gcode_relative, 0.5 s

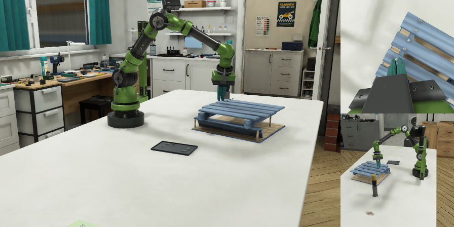R 396 177 126, -18 27 -95, 88 47 -3, 6. Camera 847 -1303 430, -42 88 -24, 90 43 0

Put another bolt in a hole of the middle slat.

G91 G1 X1.3 Y2.8 Z-8.5 A0.8 B-0.4 C0.5 S0.1
